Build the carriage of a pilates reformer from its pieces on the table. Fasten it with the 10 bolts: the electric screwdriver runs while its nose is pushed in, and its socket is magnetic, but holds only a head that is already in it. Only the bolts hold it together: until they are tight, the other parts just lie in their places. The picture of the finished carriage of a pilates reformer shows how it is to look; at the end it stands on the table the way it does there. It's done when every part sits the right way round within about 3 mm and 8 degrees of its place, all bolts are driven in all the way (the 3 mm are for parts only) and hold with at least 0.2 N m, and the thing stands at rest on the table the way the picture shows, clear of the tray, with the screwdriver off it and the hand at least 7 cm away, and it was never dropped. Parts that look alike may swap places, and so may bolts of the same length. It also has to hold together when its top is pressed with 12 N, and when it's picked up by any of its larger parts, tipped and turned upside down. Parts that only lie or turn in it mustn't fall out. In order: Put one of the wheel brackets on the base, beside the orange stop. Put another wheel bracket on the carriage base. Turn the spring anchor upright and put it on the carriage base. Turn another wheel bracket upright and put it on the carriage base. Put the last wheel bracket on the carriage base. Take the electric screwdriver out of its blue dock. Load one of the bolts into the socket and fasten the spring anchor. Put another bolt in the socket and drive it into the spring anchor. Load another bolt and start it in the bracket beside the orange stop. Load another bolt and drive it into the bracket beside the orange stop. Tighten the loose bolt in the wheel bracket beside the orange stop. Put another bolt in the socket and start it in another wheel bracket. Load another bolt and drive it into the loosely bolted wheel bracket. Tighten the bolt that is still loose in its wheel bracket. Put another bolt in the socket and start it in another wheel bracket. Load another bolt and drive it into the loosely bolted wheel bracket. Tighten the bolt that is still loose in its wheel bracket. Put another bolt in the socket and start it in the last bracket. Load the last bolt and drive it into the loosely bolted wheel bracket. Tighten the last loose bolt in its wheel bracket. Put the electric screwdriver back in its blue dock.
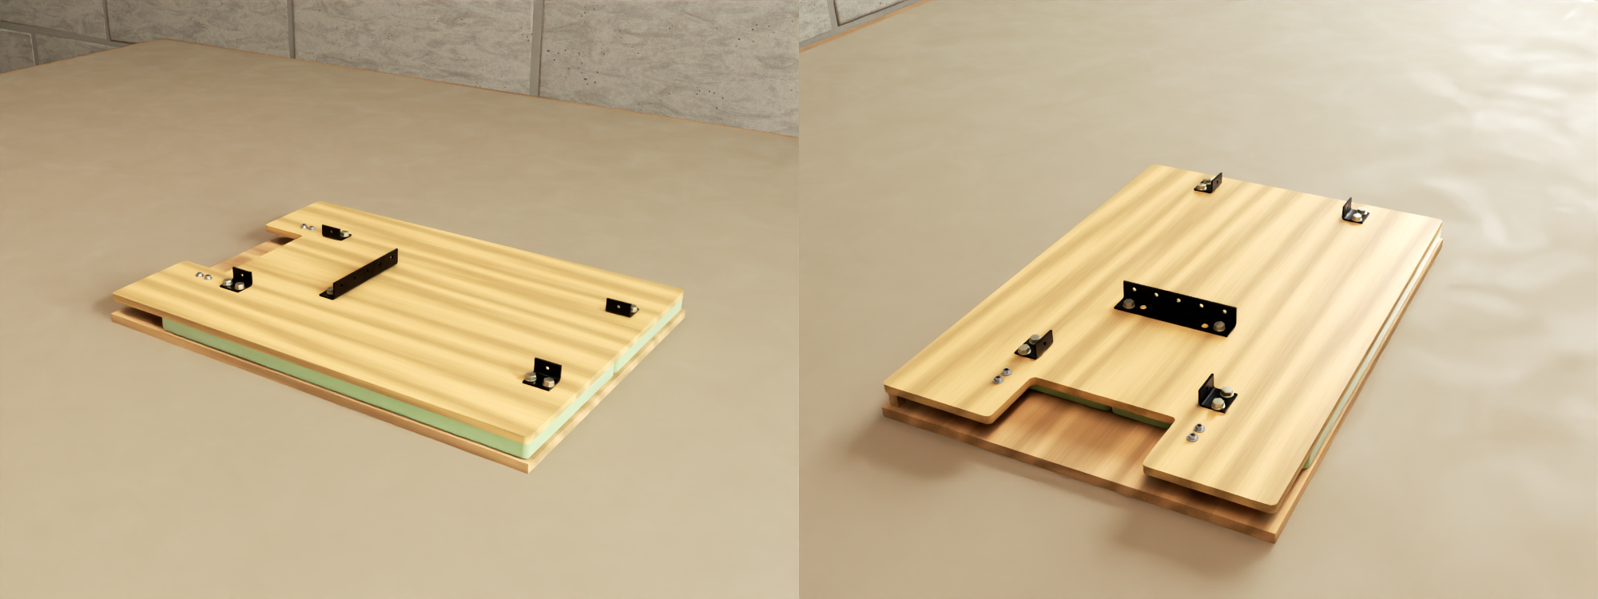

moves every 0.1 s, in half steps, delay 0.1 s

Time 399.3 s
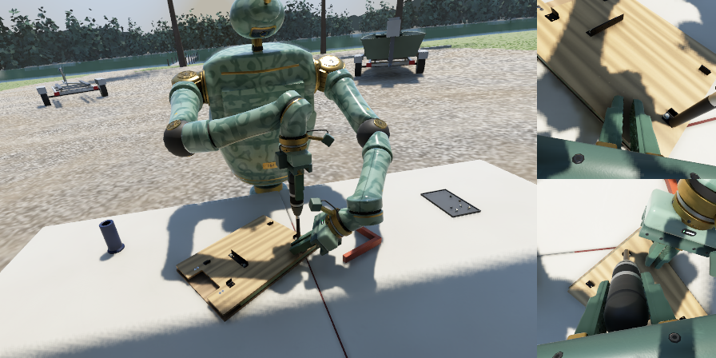C526 R510594416500600497532497405035e441553427 L506626402422559517523501597010e572570456

R497474499
R495470496
R495476491
R495484491
R495492491
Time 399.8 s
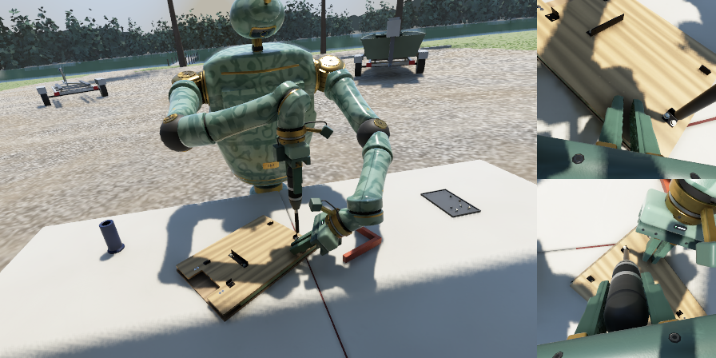C526 R509589414500600497532497405035e440549426 L506626402422559517523501597010e572570456

hold
hold
hold
hold
hold
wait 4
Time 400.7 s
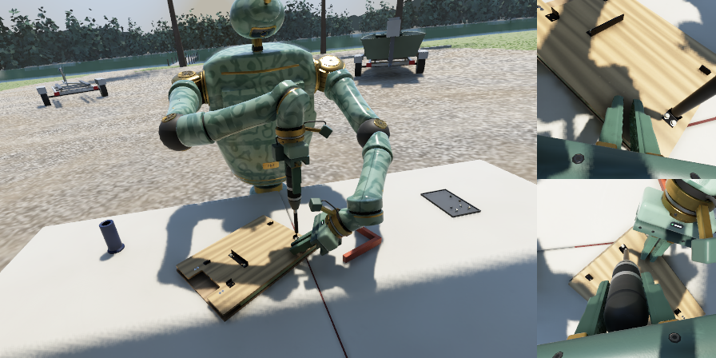C526 R508588414500600497532497405035e440548426 L506626402422559517523501597010e572570456

hold
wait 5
R498500501
R498504501
R498508501
R498510501
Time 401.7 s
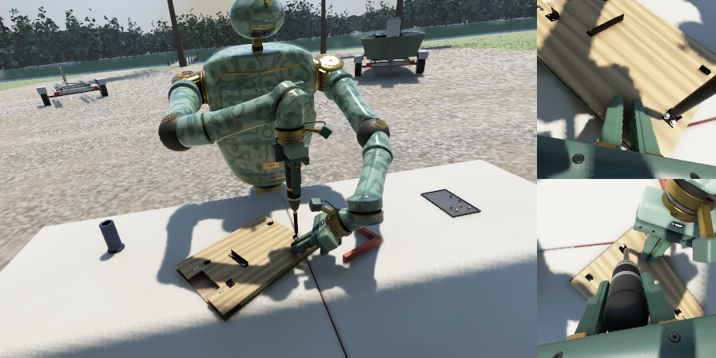C526 R508589414500600497532497405035e440548426 L506626402422559517523501597010e572570456

R498512501
R498510501
R499506498
R500502500
R498502501
